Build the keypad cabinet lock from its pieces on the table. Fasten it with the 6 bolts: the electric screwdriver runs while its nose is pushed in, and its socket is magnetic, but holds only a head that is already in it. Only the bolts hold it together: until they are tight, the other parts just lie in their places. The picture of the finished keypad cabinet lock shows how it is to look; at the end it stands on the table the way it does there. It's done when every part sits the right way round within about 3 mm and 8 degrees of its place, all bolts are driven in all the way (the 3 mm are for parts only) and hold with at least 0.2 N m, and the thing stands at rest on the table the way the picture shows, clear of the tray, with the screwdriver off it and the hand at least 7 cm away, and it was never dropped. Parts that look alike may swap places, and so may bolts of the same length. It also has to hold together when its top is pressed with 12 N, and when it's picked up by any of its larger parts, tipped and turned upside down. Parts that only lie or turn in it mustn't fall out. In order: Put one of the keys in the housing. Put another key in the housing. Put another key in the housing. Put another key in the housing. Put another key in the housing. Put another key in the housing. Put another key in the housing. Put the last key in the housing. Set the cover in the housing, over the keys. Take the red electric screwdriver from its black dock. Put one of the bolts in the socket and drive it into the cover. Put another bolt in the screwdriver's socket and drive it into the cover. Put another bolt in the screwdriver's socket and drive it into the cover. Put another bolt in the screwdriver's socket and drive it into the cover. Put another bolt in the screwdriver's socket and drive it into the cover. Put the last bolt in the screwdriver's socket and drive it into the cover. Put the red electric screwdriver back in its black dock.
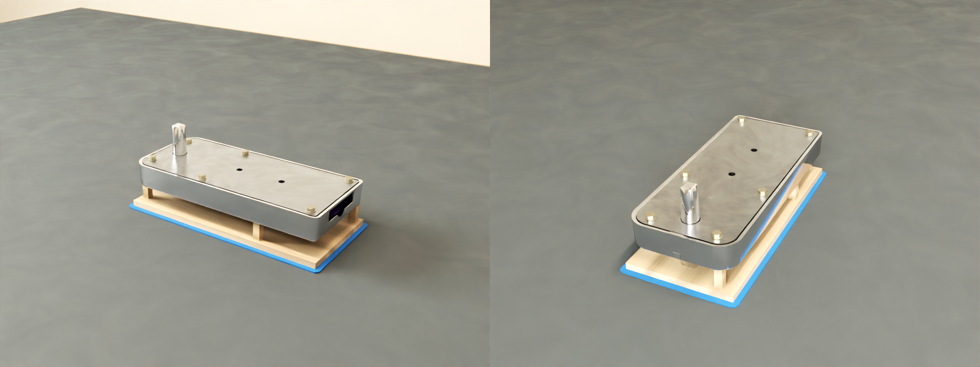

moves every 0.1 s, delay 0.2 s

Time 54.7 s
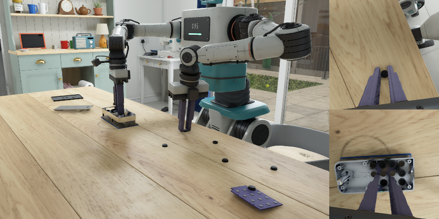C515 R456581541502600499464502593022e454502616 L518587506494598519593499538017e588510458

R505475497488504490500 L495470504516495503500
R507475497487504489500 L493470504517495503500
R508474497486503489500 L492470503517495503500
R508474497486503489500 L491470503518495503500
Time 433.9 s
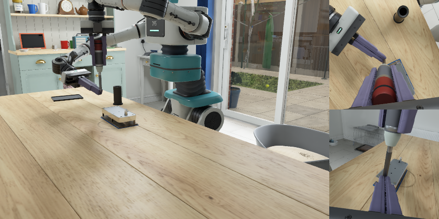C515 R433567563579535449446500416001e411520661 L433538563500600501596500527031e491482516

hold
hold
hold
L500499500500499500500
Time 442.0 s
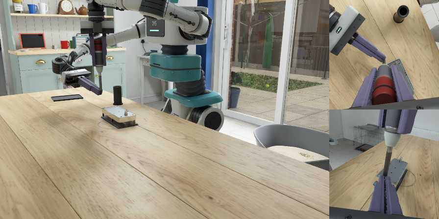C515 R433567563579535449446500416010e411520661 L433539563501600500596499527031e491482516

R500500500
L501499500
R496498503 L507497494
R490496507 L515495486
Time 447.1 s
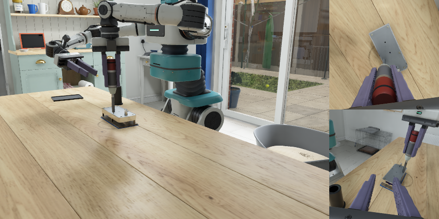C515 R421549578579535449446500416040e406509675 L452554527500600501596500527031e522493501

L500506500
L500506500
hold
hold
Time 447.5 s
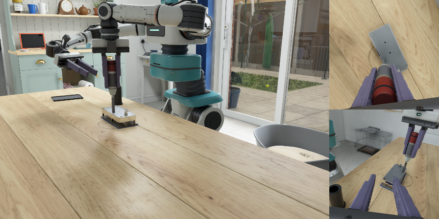C515 R421549578579535449446500416040e406509675 L452555528500600501596500527031e522494501

hold
hold
hold
hold
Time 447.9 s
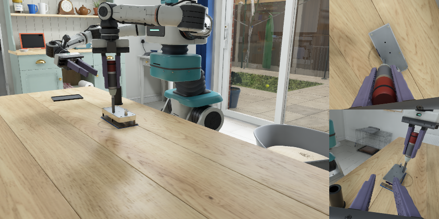C515 R421549578579535449446500416040e406509675 L452555528500600501596500527031e522494501

hold
hold
hold
hold
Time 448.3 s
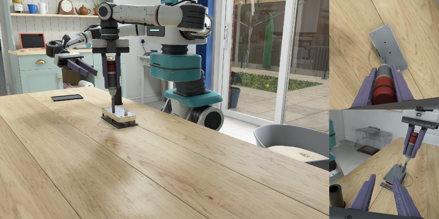C515 R421549578579535449446500416040e406509675 L452555528500600501596500527031e522494501

hold
hold
hold
L500504500
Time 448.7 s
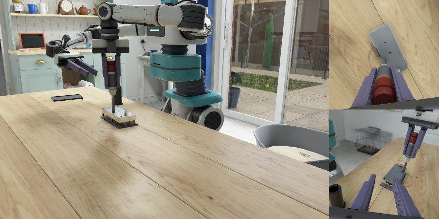C515 R421549578579535449446500416040e406509675 L452555528500600501596500527031e522494501

hold
hold
hold
hold
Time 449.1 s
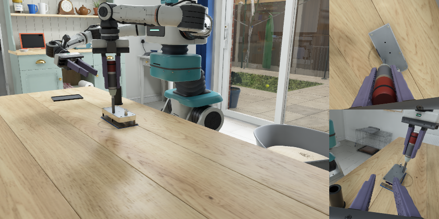C515 R421549578579535449446500416040e406509675 L452555528500600501596500527031e522494501

hold
L500504500
hold
hold
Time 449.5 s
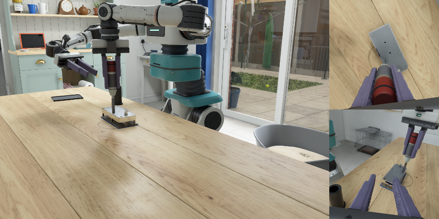C515 R421549578579535449446500416040e406509675 L452555528500600501596500527031e522494501

hold
hold
hold
hold
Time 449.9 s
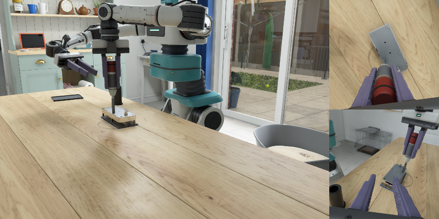C515 R421549578579535449446500416040e406509675 L452555528500600501596500527031e522494501

L500504500
hold
hold
hold
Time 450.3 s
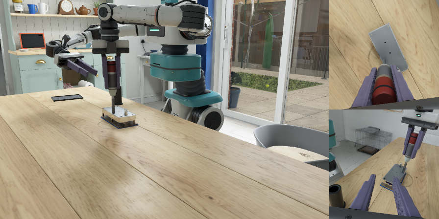C515 R421549578579535449446500416040e406509675 L452556528500600501596500527031e522494501

hold
L500504499
hold
hold
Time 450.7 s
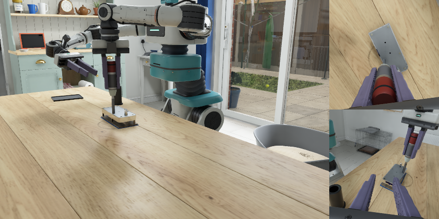C515 R421549578579535449446500416040e406509675 L452556528500600501596500527031e522494501

hold
hold
hold
hold
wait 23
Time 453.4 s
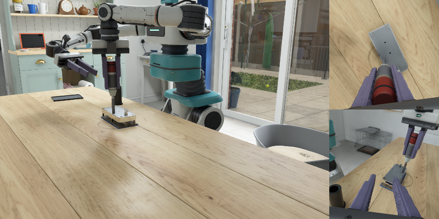C515 R421549578579535449446500416040e406509675 L452556527500600501596500527031e522494501

hold
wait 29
L500503500
L500497500
L500489501
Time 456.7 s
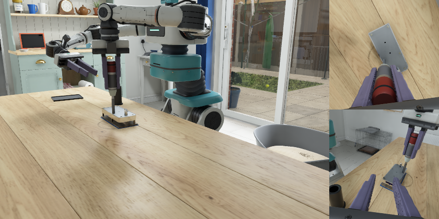C515 R421549578579535449446500416040e406509675 L452556527500600501596500527031e522494501

L499478508e497489502
L499467518
L498467529
L495471538
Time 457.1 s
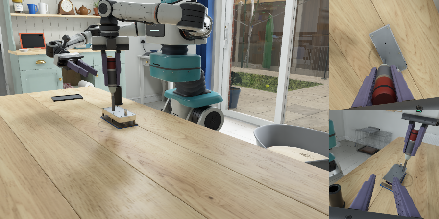C515 R421549578579535449446500416040e406510675 L452549530500600501596500527031e520490501

L495477542
L496481544
L496485547e473484514
L496487548
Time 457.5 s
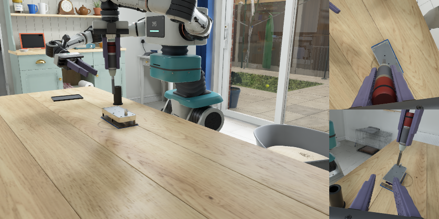C515 R421549578579535449446500416040e406509675 L450537547500600500596500527031e509484506

L496490549
L495492549
L494493548
L495495548
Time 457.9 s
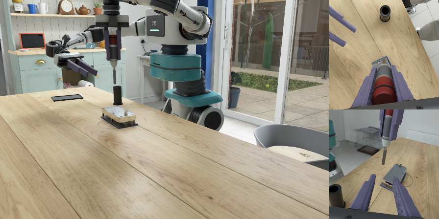C515 R421549578579535449446500416040e406509675 L448532568500600500596500527031e495477515

L495499549e472489530
L495502549
L496506544
L497511538
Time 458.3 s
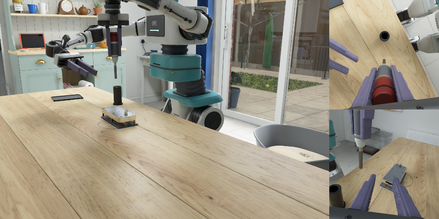C515 R421549578579535449446500416040e406509675 L445531590500600500596500527031e482473528

L498515525
L499516512
L500511504
hold
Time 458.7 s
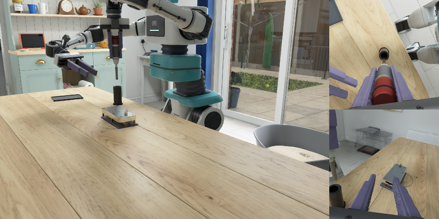C515 R421549578579535449446500416040e406509675 L444537604500600500596500527031e475474536

hold
hold
hold
hold
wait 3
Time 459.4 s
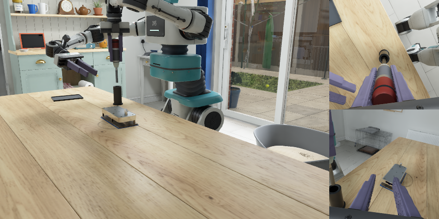C515 R421549578579535449446500416040e406509675 L444539605500600501596500527031e475475536

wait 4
L500500500
L500506501
L500514501
L501521501
L501525501
L500526500
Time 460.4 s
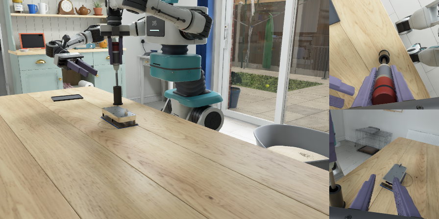C515 R421549578579535449446500416040e406509675 L444545605500600500596500527031e474478536

L500526500
L500526500
L500525500
L500519501
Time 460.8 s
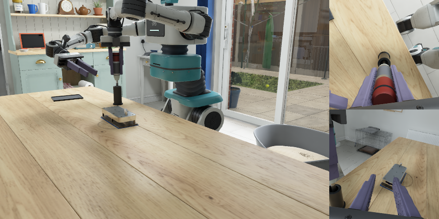C515 R421549578579535449446500416040e406509675 L444557605500600500596500527031e473484535

L501513500e499503501
L500506500
L500501500
hold
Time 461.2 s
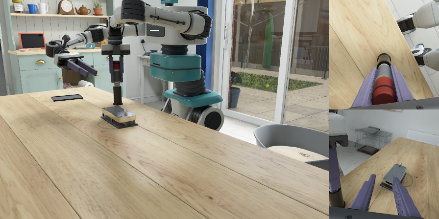C515 R421549578579535449446500416040e406509675 L444563605500600500596500527031e472487535

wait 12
L500500500499500500533
hold
hold
hold
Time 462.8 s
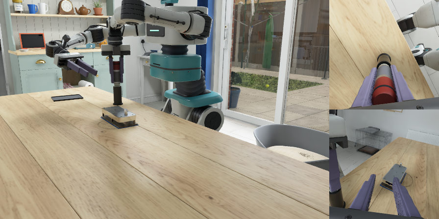C515 R421549578579535449446500416040e406509675 L444564605500600500596500527031e472487536

hold
hold
L499500505
L495498517
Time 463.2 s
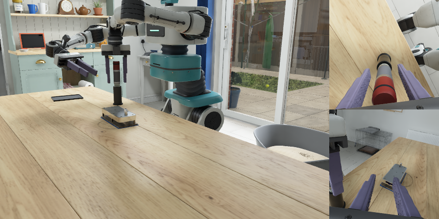C515 R421549578579535449446500416040e406509675 L444563605500600500596500527064e472486536

L492493528
L491487534
L491485532
L493486524
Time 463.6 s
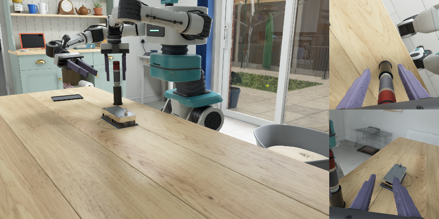C515 R421549578579535449446500416040e406509675 L441560616500600499596500527064e467485546

L496490514
R500500500 L499496506
hold
L500500500
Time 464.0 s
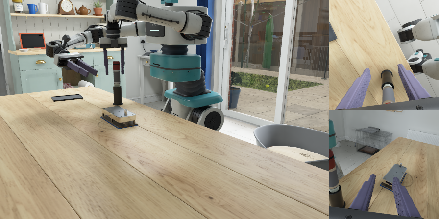C515 R421549578579535449446500416040e406509675 L439556623500600499596500527064e465483553

hold
hold
hold
hold
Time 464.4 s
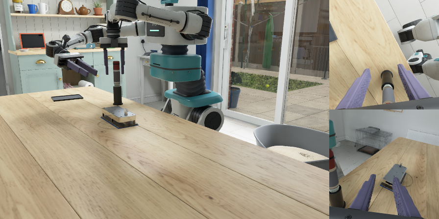C515 R421549578579535449446500416040e406509675 L439556623500600500596500527064e465483553

hold
hold
hold
hold
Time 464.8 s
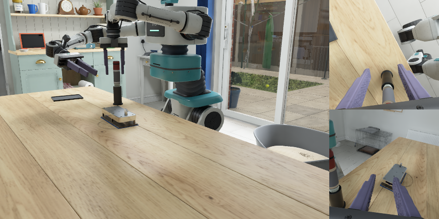C515 R421549578579535449446500416040e406509675 L439556623500600500596500527064e465483553

done
